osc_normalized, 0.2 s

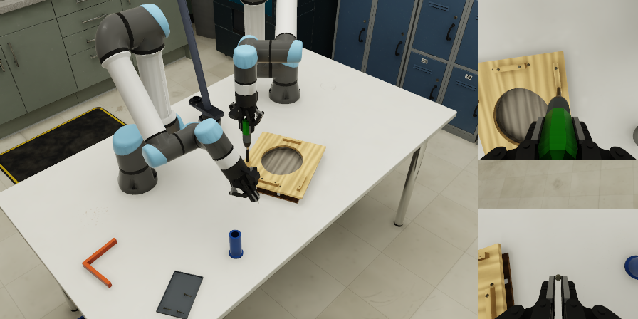R 533 -265 149, 40 27 -87, 13 -96 -23, 6. L 329 -91 228, 1 -1 -100, -97 -25 -1, 30. Camera 1286 -1002 1202, -56 51 -65, 69 72 -3

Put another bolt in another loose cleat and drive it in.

[-0.013, 0.143, -0.011, -0.142, -0.075, 0.159, 0.88, 0.000, 0.002, -0.001, 0.000, 0.000, 0.000, 0.57]
